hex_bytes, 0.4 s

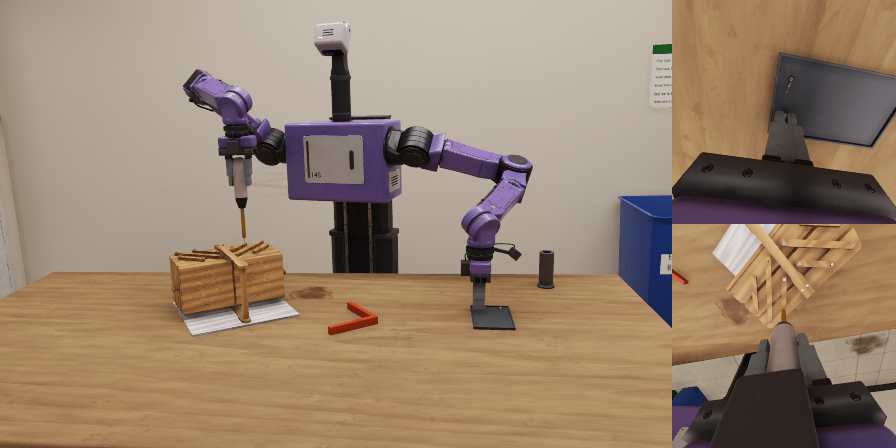R -272 239 1677, 0 100 0, -99 0 15, 36. L 341 549 1483, -1 100 0, -16 0 -99, 2. Base. Camera 1324, -1 21 98, 100 4 0

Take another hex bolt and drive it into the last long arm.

802803805800800800FC6800800800800800800FFF800800800
